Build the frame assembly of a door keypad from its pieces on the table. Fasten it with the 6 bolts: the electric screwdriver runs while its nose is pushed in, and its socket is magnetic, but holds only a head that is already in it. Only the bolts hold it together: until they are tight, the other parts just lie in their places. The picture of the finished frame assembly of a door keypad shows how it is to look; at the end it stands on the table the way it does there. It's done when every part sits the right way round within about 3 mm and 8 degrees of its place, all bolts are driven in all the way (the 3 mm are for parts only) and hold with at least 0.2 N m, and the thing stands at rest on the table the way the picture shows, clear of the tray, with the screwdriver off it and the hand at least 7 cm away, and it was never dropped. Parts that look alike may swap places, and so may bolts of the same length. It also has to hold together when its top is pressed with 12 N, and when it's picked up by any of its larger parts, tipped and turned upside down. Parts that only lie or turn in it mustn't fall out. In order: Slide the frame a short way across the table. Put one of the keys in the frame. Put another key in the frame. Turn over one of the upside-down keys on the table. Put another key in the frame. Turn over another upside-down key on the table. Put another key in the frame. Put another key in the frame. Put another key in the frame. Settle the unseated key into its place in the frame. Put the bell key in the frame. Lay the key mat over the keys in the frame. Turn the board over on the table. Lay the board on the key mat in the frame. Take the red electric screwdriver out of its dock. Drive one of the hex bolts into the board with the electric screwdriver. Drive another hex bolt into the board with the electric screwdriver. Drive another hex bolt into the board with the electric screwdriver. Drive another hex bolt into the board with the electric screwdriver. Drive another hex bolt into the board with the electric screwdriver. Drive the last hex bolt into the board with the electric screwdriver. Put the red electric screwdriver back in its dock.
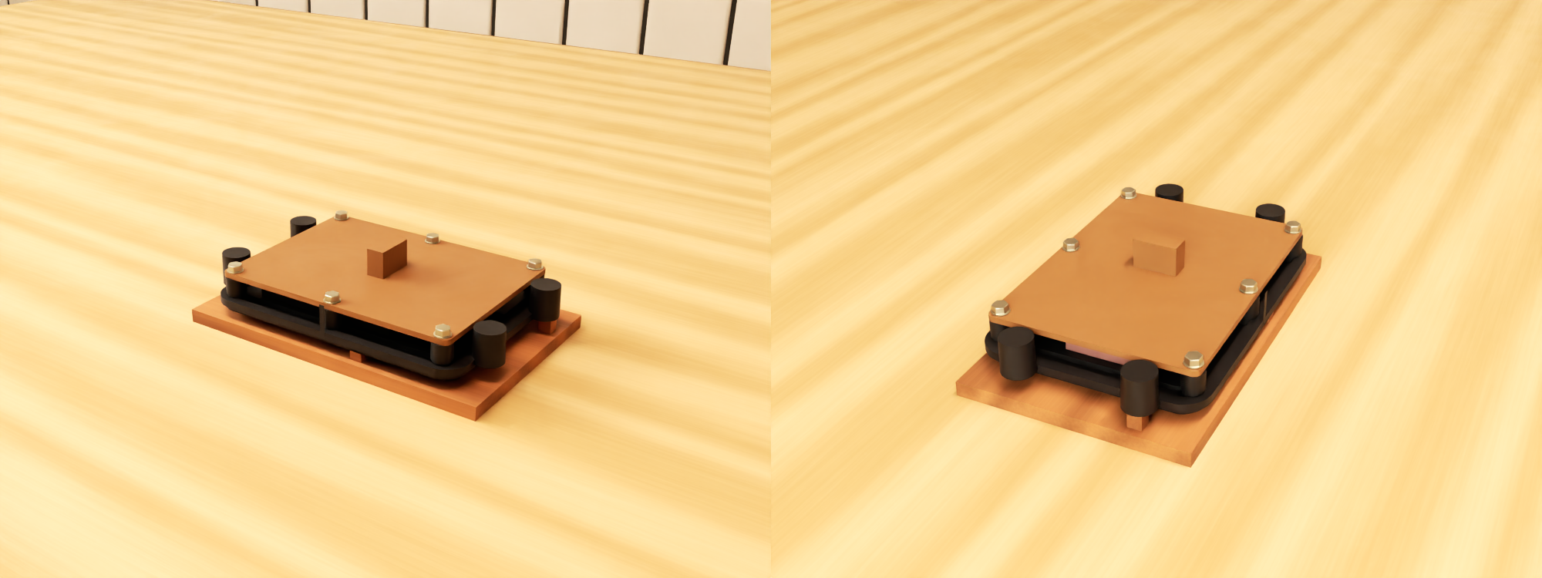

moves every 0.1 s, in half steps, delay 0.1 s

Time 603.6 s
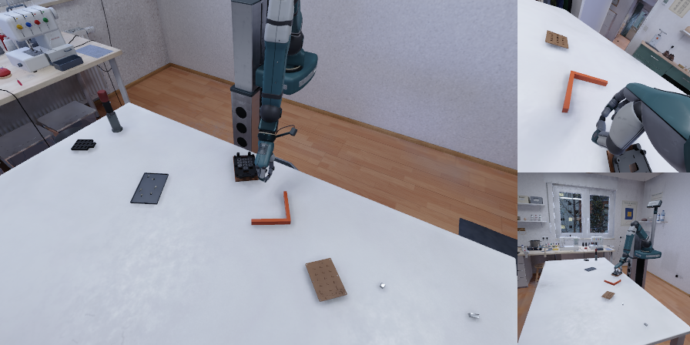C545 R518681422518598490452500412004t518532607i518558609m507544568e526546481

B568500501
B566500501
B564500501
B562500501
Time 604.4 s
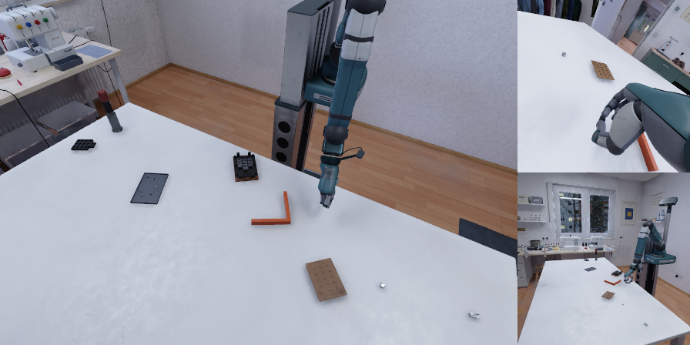C545 R568681394518598490452500412004t518532607i518558609m507544568e575546453

B545500501
B541500501
B537500501
B532500500
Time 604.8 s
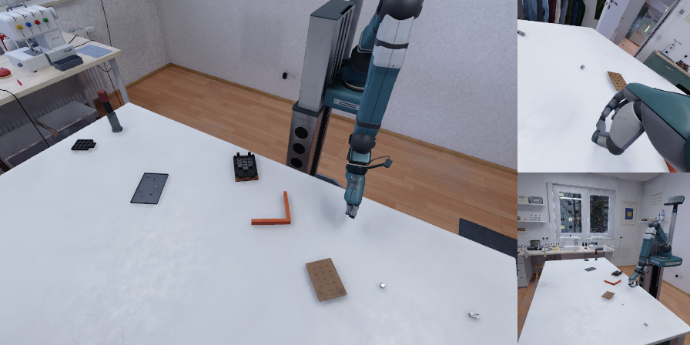C545 R586681384518598490452500412004t518532607i518558609m507544568e593546443

R498500501 B528500500
B523500500
B519500500
B515500500
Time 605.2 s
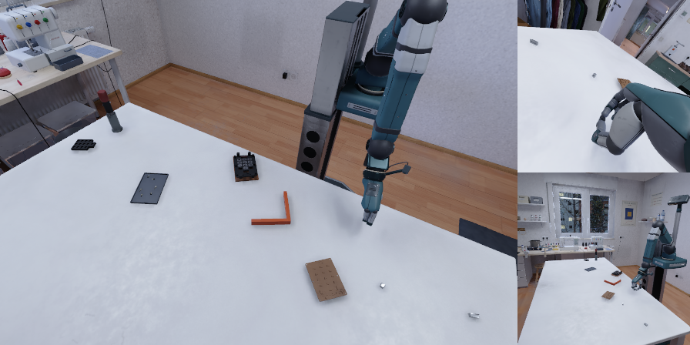C545 R597681378518598490452500412004t518532607i518558609m507544568e604546437

B510500500
hold
R496500501 B501500496
R488500502500504500500 B500500484
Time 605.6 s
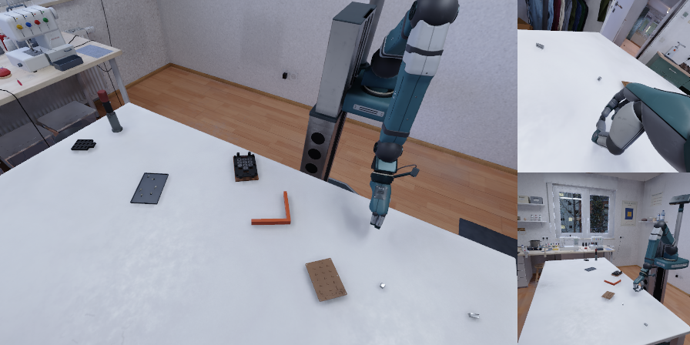C545 R601681376518598490453500412004t518532607i518558609m507544568e608546434

R473500502500508500500 B500500469
R457500505500510500500 B500500455
R448498510500512500500i501497498 B500500444
R452498510500512500500 B500500435
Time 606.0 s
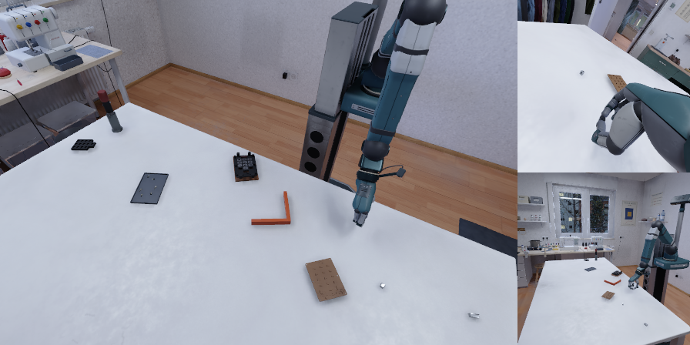C545 R585681378517598488441500419004t518532607i518558609m507544568e599546436

R460500510500510500500 B500500430
R470502512 B500500428
R482500510501504502500 B500500430
R495500504 B500500435
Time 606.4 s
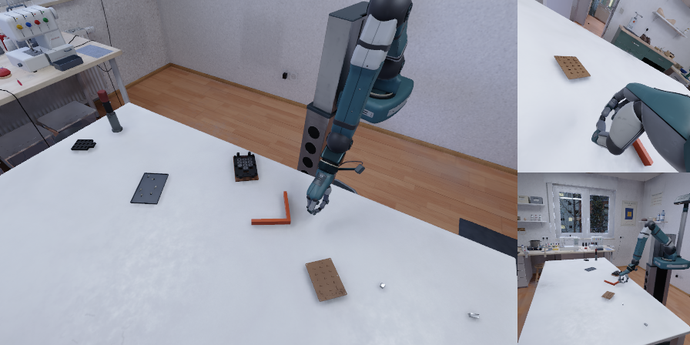C545 R551681389513598484421500438004t518532607i519558608m507544568e582547441

R507500496500498500500 B500500443
R520500489500494500500 B500500454
R529500481500492500500 B499500468
R537500474500490500500 B499500483
